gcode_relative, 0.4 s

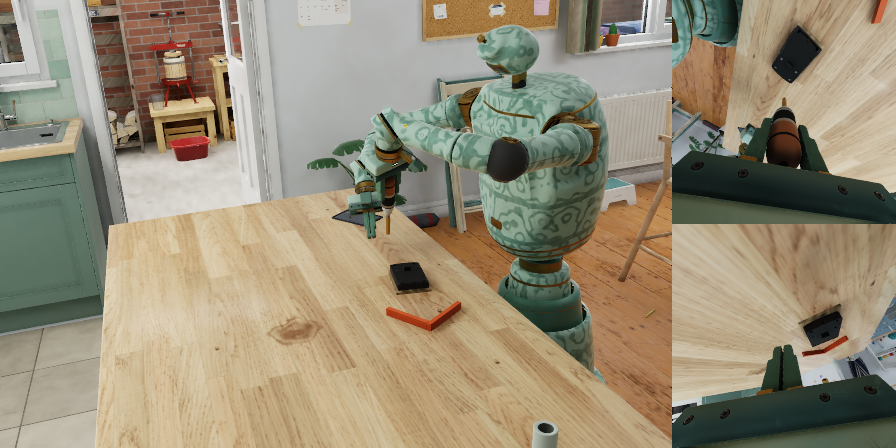R 507 -93 845, 18 67 -72, -91 39 13, 2. L 514 68 1023, -11 -39 -92, 96 21 -20, 35. Base. Camera 1096 1550 1566, -26 -89 -37, -95 31 -6

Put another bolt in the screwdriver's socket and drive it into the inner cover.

T1 G91 G1 X1.5 Y21.6 Z1.8 A-0.1 B-7.1 C6.3 S0.1
T2 G91 G1 X16.3 Y-47.8 Z-15.7 A-1.2 B0.2 C0.0 S0.3
